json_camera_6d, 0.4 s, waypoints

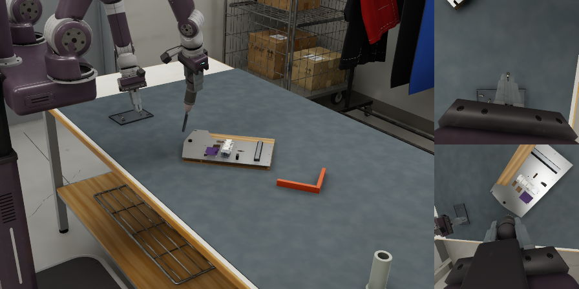R -73 -194 1665, 1 69 73, 62 57 -54, 35. L -297 -137 1971, 19 95 23, -88 27 -39, 2. Base. Camera 845, 2 -89 -45
{"right": {"position": [-0.073, -0.194, 1.665], "rotation": [0.783, -0.457, 0.421, 0.621, 0.566, -0.542], "gripper": 0.035}, "left": {"position": [-0.297, -0.137, 1.971], "rotation": [0.435, 0.130, -0.891, -0.881, 0.267, -0.391], "gripper": 0.002}, "base": [0.000, 0.000, 0.000]}

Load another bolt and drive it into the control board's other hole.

{"right": {"position": [-0.112, -0.208, 1.681], "rotation": [0.739, -0.499, 0.453, 0.659, 0.676, -0.331], "gripper": 0.027}, "left": {"position": [-0.247, -0.095, 1.891], "rotation": [0.481, -0.339, -0.808, -0.754, 0.310, -0.579], "gripper": 0.000}, "base": [0.000, 0.000, 0.000]}
